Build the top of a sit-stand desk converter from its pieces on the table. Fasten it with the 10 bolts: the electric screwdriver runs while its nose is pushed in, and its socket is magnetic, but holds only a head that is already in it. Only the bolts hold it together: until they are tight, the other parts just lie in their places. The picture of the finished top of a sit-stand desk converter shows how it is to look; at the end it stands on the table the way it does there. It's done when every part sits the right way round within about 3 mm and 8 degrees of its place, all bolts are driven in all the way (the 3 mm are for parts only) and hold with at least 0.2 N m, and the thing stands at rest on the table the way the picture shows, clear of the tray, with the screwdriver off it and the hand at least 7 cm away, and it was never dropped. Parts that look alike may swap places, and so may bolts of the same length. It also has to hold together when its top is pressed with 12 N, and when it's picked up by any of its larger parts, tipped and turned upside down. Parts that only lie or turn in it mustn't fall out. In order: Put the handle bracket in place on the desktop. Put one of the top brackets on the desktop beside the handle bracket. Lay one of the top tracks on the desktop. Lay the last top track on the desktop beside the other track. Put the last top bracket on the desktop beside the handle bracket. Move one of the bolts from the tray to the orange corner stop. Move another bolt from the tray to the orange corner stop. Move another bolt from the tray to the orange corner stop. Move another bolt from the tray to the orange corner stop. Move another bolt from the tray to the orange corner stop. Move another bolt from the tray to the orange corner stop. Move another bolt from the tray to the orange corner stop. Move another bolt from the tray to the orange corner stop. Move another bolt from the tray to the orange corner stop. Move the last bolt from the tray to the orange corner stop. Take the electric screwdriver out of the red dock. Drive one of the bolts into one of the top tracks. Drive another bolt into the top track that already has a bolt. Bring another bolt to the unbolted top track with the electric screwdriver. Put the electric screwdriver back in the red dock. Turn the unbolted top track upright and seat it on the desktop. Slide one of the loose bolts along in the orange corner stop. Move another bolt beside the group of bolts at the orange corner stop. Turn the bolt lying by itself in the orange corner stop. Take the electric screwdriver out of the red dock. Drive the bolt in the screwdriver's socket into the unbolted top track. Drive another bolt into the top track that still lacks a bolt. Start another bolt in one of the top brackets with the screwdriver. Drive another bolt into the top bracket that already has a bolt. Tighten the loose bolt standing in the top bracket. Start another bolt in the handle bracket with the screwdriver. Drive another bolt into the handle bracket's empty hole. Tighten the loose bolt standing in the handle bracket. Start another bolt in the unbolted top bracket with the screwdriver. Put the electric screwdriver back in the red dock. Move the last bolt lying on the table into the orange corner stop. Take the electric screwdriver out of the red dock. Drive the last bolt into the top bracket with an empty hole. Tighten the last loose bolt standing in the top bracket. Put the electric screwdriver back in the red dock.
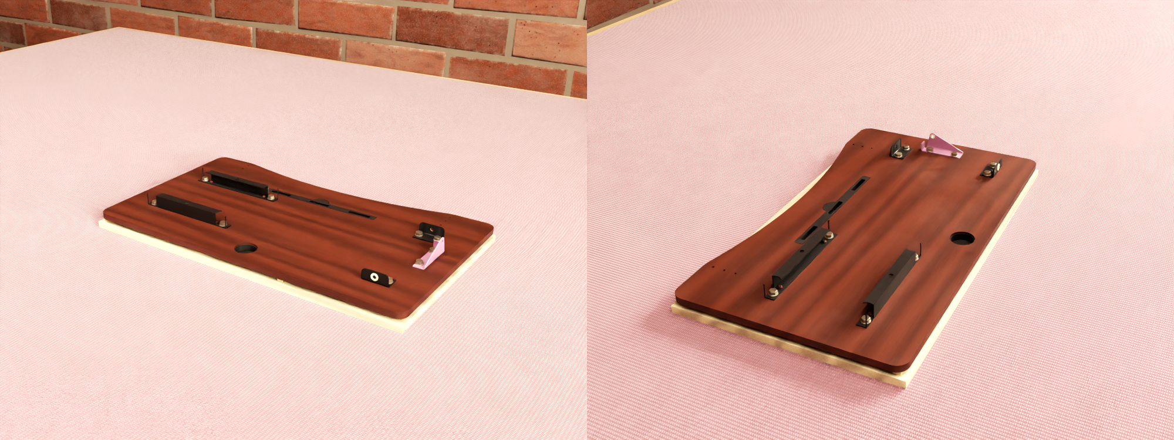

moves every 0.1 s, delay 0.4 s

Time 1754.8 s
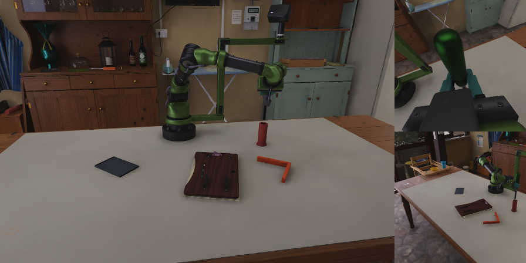C521 R576567535511551585599499487032e495527505

R499503488491512503500
R499504487491514503500
R498505486491515503500
R498505486491516504500
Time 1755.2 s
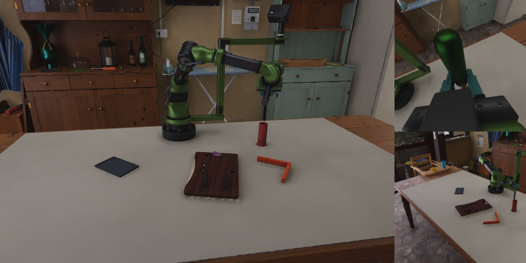C521 R576568533517555582598499480032e492524506

R498506486491516505500
R498506486491515505500
R498506486492515505500
R497507486493516506500
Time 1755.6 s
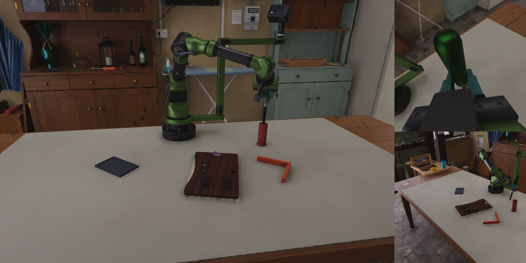C521 R575570527530566569592500460032e486516513

R496507485494516506500
R496507486494516506500
R496508486494516507500
R497508486495516507500
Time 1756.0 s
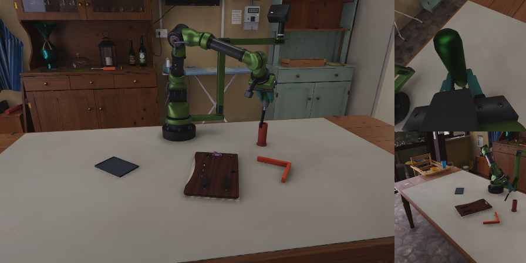C521 R575572521539577551580500439032e484508523

R496508485496516506500
R496508484496517506500
R495508484496517507500
R495507485497516507500
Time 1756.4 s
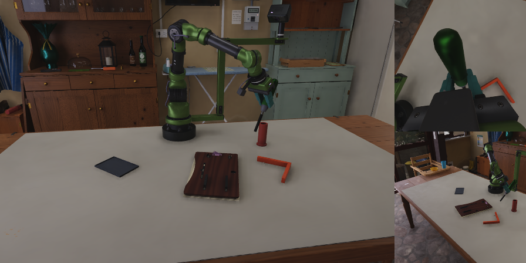C521 R573576515541585533562501421032e484504531

R495507486498517507500
R495507486498517507500
R495507486499517506500
R495507486499517506500
